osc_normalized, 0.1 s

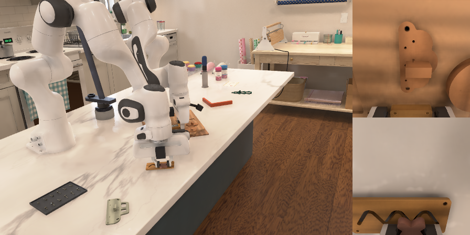R 591 -334 23, 3 1 -100, 87 50 3, 27. L 470 5 33, 0 0 -100, 67 -74 0, 49. Camera 1167 -1151 567, -50 80 -35, 86 51 -6

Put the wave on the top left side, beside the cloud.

[-0.001, 0.000, 0.066, 0.000, 0.000, 0.000, 0.57, 0.000, 0.000, 0.012, 0.000, 0.000, 0.000, -0.22]
